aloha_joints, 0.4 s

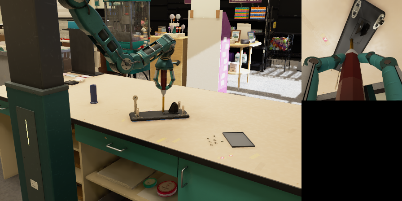R joints 18 29 84 34 -93 129, 549 -92 161, -5 2 -100, -75 -66 3, 24, tips 0 -21 151, 18 11 151, -16 9 151. Torso joints 728. Base. Camera -717 -969 543, 76 58 -28, 60 -80 -1
[0.322, 0.511, 1.469, 0.588, -1.627, 2.254, 0.16, 0.000, -0.021, 0.151, 0.018, 0.011, 0.151, -0.016, 0.009, 0.151, 0.728, 0.000, 0.000, 0.000]

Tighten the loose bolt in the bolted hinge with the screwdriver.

[0.324, 0.547, 1.550, 0.595, -1.725, 2.317, 0.06, -0.001, 0.005, 0.136, 0.000, -0.013, 0.136, 0.001, -0.012, 0.138, 0.728, 0.000, 0.000, 0.000]
